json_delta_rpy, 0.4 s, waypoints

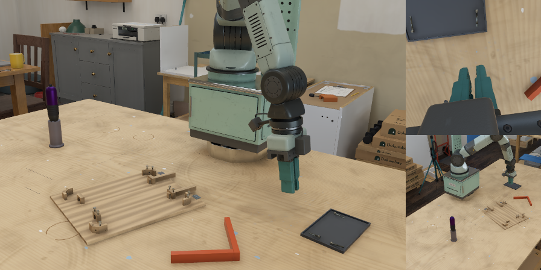R 312 314 92, 1 16 -99, 100 -6 0, 10. Camera 1094 614 485, -78 -53 -33, -57 82 2

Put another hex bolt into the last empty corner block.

{"arm": {"position": {"x": -88.3, "y": 80.7, "z": -29.3}, "rotation": {"roll": 20.3, "pitch": -1.5, "yaw": -1.9}}}
